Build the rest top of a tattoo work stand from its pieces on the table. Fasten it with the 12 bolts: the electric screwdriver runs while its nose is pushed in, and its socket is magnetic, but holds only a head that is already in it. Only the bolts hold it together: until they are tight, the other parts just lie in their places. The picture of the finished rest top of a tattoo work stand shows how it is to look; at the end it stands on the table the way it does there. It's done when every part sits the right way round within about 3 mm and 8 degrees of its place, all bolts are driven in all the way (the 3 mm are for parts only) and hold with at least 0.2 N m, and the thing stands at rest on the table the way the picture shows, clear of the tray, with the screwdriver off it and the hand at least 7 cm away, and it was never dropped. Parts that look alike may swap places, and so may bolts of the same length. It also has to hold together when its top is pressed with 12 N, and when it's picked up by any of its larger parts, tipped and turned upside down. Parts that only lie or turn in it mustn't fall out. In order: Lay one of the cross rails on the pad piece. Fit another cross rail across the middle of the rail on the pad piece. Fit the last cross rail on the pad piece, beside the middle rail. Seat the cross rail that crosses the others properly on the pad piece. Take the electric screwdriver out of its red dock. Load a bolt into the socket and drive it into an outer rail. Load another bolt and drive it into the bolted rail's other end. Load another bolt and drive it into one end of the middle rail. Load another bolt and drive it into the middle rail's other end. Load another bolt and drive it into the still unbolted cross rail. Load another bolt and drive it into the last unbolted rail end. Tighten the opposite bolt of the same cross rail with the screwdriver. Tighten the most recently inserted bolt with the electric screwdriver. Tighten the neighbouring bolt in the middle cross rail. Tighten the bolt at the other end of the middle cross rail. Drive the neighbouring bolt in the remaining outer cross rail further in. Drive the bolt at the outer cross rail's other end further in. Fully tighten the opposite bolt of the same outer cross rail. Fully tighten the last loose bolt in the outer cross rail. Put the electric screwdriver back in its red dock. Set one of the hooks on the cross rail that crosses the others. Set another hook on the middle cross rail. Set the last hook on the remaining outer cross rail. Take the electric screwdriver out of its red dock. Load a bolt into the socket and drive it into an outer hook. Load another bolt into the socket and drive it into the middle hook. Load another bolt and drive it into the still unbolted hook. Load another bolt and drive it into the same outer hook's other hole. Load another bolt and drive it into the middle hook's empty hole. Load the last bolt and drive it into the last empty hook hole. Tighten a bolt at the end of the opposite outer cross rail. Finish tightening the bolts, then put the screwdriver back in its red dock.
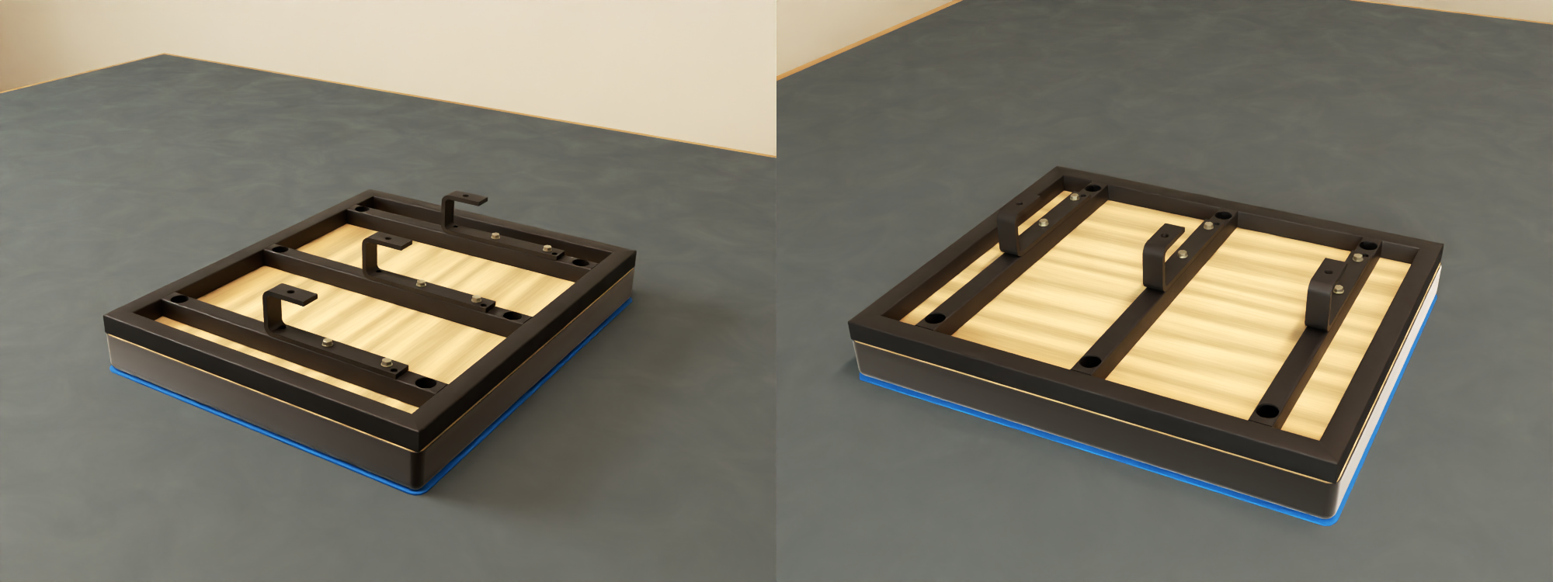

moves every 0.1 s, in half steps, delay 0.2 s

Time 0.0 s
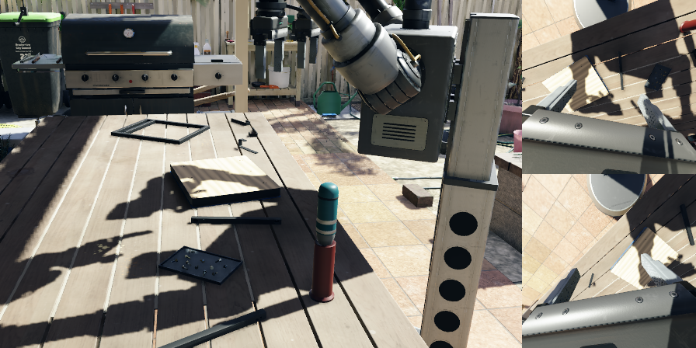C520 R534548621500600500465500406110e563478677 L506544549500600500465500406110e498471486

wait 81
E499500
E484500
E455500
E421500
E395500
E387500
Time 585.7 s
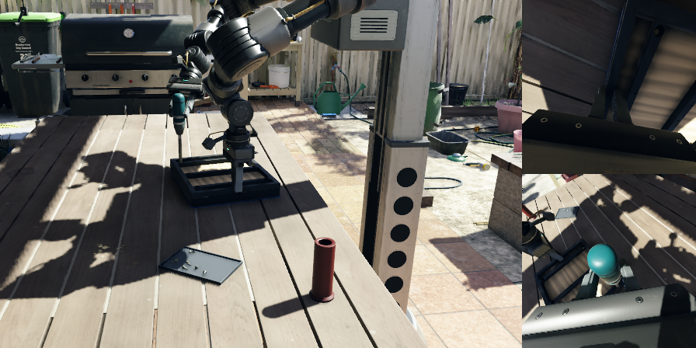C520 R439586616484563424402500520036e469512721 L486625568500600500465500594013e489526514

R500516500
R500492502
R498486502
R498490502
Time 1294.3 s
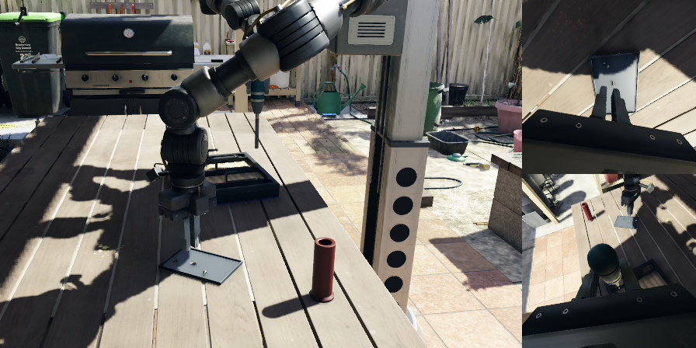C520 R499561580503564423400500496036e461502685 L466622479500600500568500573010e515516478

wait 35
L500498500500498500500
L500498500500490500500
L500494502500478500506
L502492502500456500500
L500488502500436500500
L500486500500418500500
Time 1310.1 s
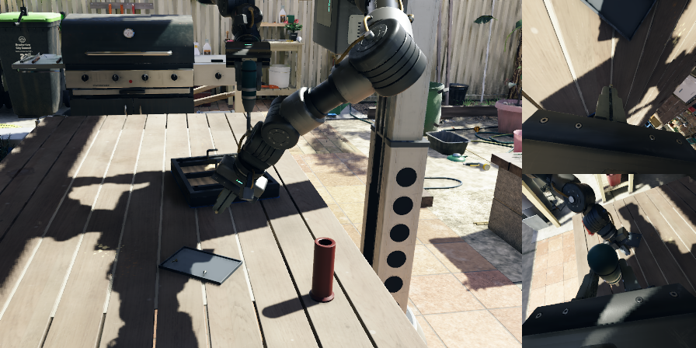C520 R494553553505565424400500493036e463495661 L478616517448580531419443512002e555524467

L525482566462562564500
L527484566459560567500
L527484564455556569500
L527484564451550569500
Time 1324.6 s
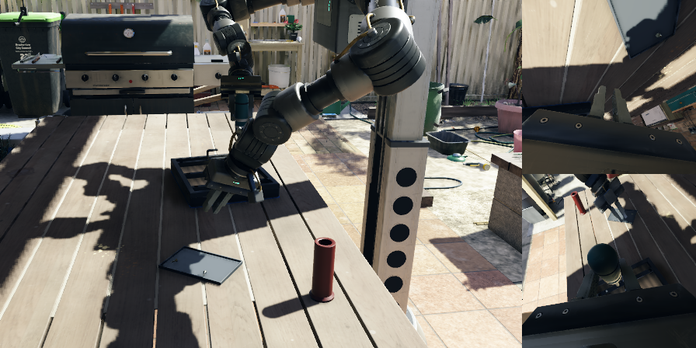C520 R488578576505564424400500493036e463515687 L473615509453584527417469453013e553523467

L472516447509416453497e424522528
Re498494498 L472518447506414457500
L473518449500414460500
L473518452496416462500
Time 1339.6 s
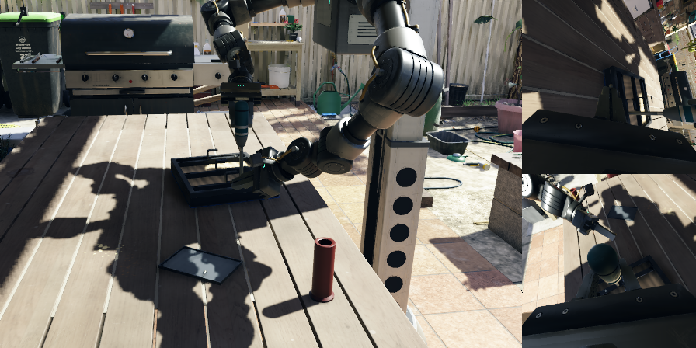C520 R488583577505564424400500493036e464519687 L486610541424545546511439579002e565536472

R500500502 L525486546452524559500
L520490534464516544500
L512492523477510530500
L505498512487506515500
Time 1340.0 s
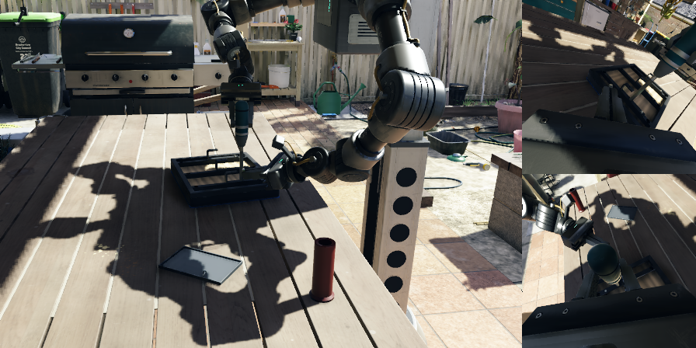C520 R488583577505564423400500493036e464519687 L492607553417525550549488587002e570546479

hold
hold
L500500500502500500500
hold
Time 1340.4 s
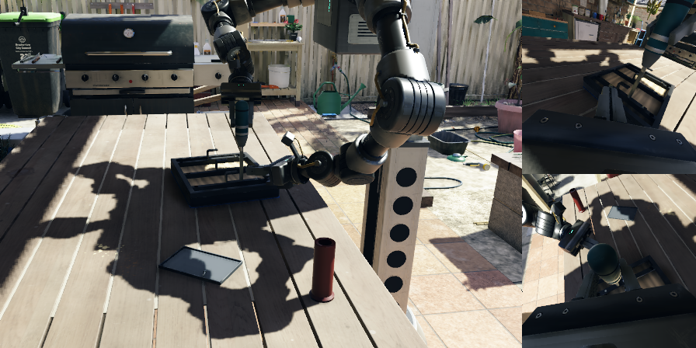C520 R488583577505564423400500493036e465519687 L494606555417521551552500585002e570547480

hold
hold
R500502500
R500506500502502500500
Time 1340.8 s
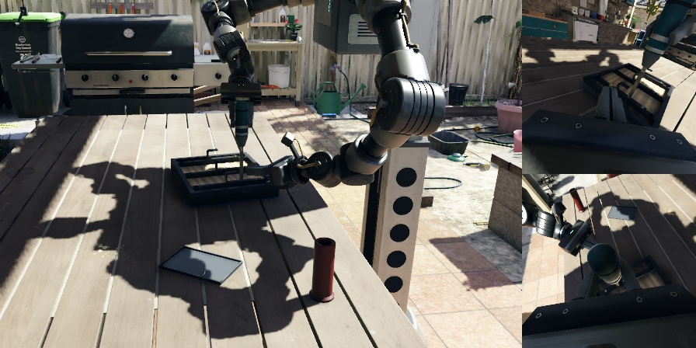C520 R488583577505564423400500493036e465519687 L494606555417521551552499585002e570547480

R500508500
R500512502
R500512502500502500500
hold
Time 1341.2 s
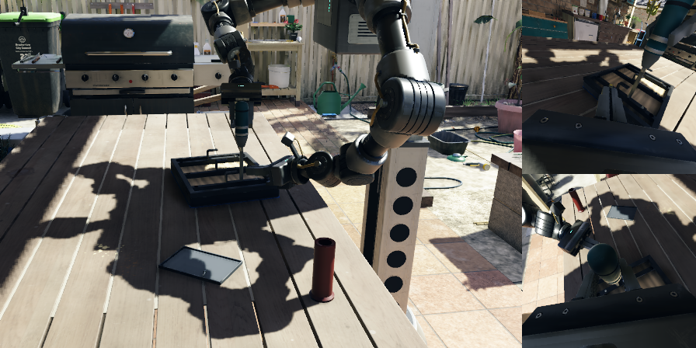C520 R488583577505564424400500494036e465519687 L494606555417521551552499585002e570547480

hold
hold
R500508500502502500500
hold
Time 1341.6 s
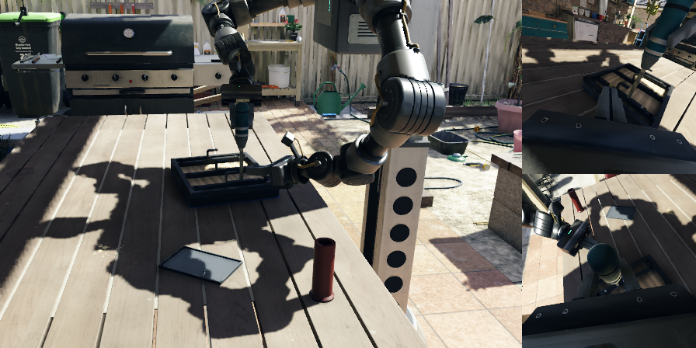C520 R488584577504564423400499494036e465520687 L494606555417521551552499585002e570547480

hold
R500508500502502500500
hold
hold
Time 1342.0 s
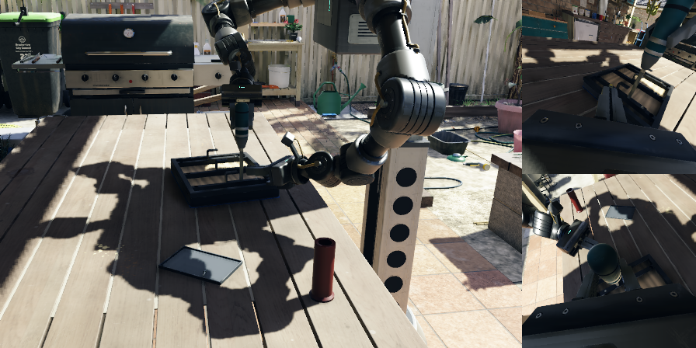C520 R488584577503564423400499495036e465520687 L494606555417521551552499585002e570547480

R500506502500502500500
hold
R500498500500500500500
hold
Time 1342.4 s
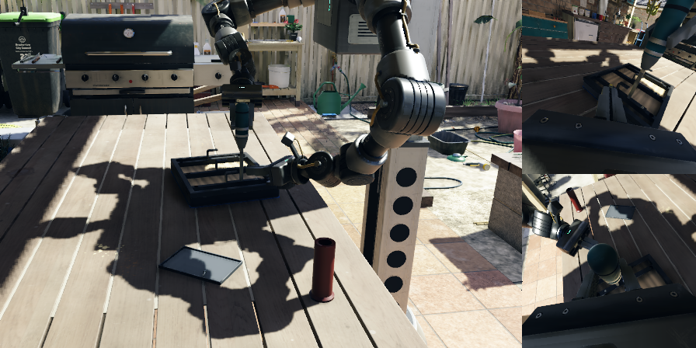C520 R488584577503564423400499495036e465520687 L494606555417521551552499585002e570547480

hold
hold
hold
hold
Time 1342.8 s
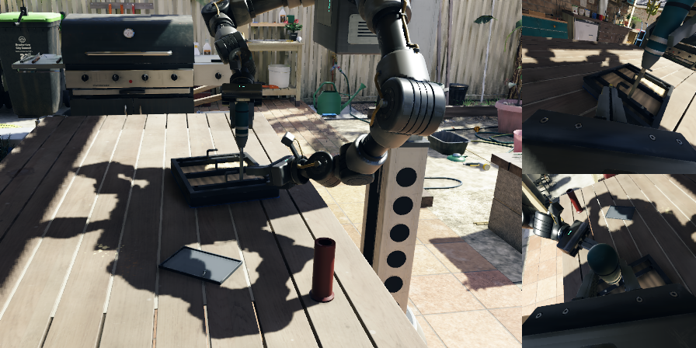C520 R488583577503564423400500496036e465520687 L494606555417521551552499585002e570547480

R500492500
R500478500
R500478500
R500484500
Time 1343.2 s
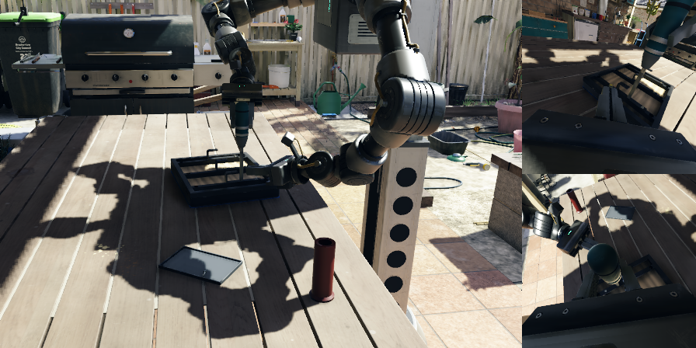C520 R489583577503564423400499495036e465520687 L494606555417521551552499585002e570547480

hold
hold
hold
hold
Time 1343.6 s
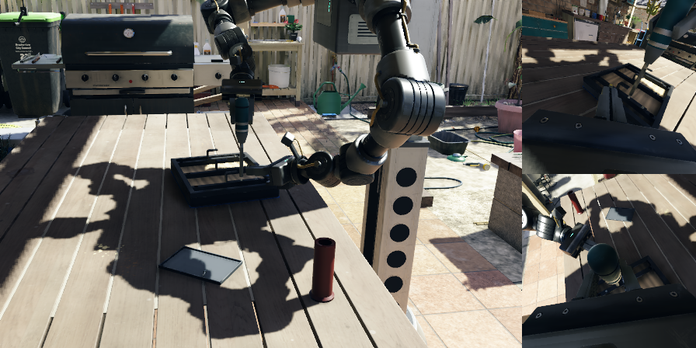C520 R488580577503564424400499495036e464517687 L494606555417521551552499585002e570547480

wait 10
R502496502
R506494503
R517494506
R527494511
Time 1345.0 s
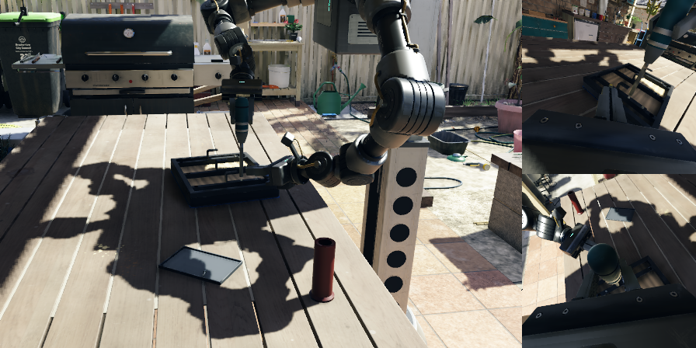C520 R489580577503564424400499495036e464517687 L493606555417521551552499585002e570547480

R538496514
R542496516
R537498512
R527498509
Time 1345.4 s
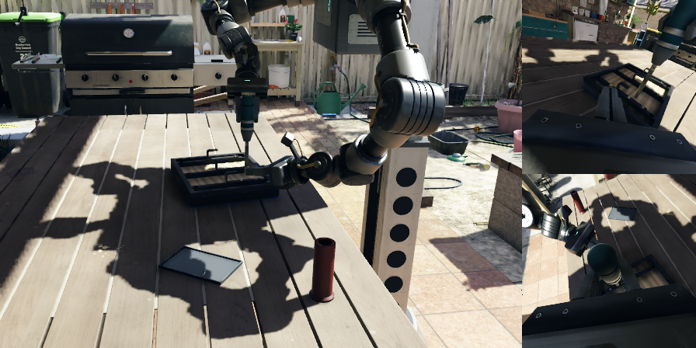C520 R494579579503564424400499496036e465519688 L493606555417521551552499585002e570547480

R515498505500500498500
R506498503
hold
hold
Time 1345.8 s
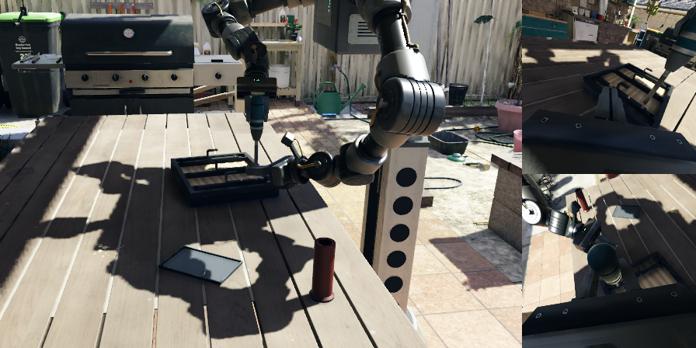C520 R499579580503564424400500496036e465520688 L493606555417521551552499585002e570547480

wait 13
R500500500
R500506500
R500510502
R500512502
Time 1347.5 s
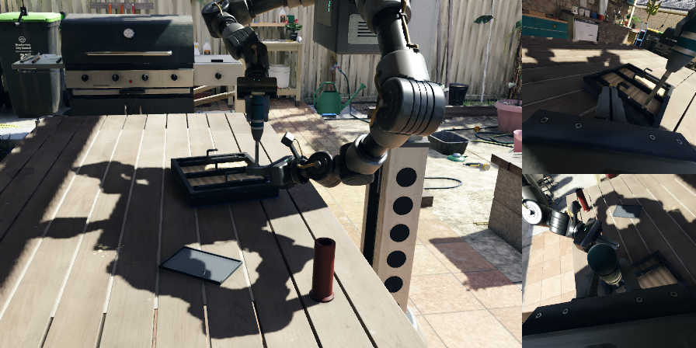C520 R499579580503564424400500496036e465520688 L493606555417521551552499585002e570547480

R500510502
R500508500
R500504500
hold
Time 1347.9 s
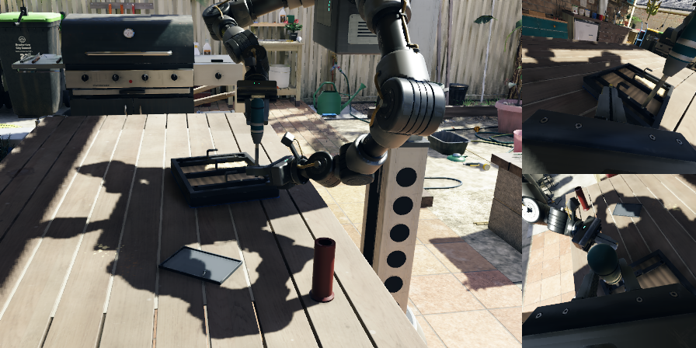C520 R499582580504564424400500496036e466523689 L493606555417521551552499585002e570547480

hold
R502500502
hold
hold
